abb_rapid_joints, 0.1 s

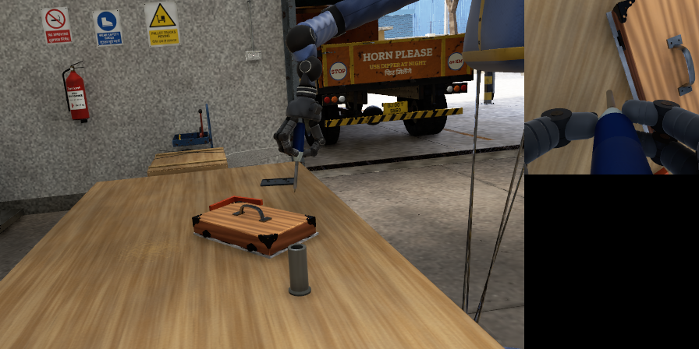R joints 75 36 -97 115 -66 -25 131, 657 -54 955, 17 20 -96, 83 49 25, 20, tips 0 -22 157, 15 18 159, -15 22 160. Torso joints 903. Base. Camera 542 1303 1222, 16 -96 -23, -99 -15 -8
MoveAbsJ [74.6,36.5,-97.0,114.9,-65.8,-25.1,130.9], vmax, fine, tool0;
g_MoveTo 19.5;
Set_thumb [0.0,-22.1,157.4];
Set_index [15.2,18.3,159.5];
Set_middle [-15.2,21.5,159.5];
Set_torso [903.3];
Set_base [0.0,0.0,0.0];

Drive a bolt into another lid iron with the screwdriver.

MoveAbsJ [76.6,28.9,-98.3,112.5,-71.4,-22.8,133.4], vmax, fine, tool0;
g_MoveTo 4.8;
Set_thumb [0.0,-8.0,150.3];
Set_index [15.2,9.4,155.7];
Set_middle [-15.2,5.6,150.8];
